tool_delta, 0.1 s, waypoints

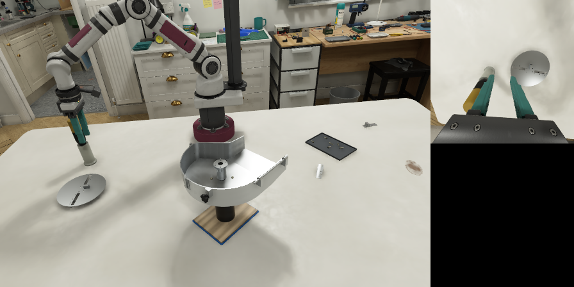R -485 463 797, -6 100 2, 5 2 -100, 36. Camera 613, -5 56 83, 100 9 0

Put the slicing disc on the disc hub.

R502542528499496497500
